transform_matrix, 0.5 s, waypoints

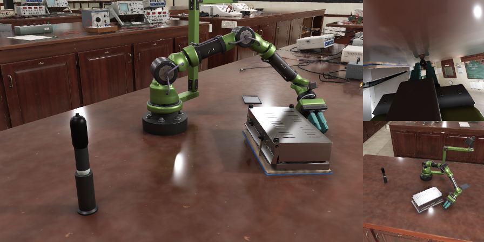R 484 290 24, 63 -56 -54, 67 75 0, 16. Camera 789 -906 479, -58 74 -35, 79 62 0
matrix: -0.400 0.667 0.629 0.484 0.359 0.745 -0.562 0.290 -0.843 0.001 -0.537 0.024; gripper: 0.016

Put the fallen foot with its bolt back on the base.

matrix: -0.311 0.669 0.675 0.482 0.275 0.743 -0.610 0.293 -0.910 -0.003 -0.415 0.022; gripper: 0.013
